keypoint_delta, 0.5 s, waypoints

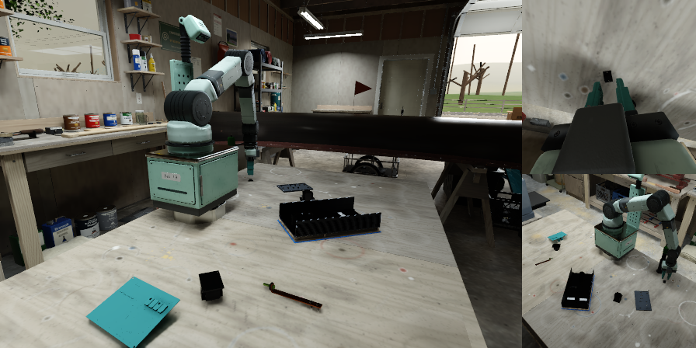R -51 369 1408, 0 100 0, 12 0 -99, 27. Camera 418, 0 26 97, 100 -1 0

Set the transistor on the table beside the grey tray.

R500530502500500500500500500
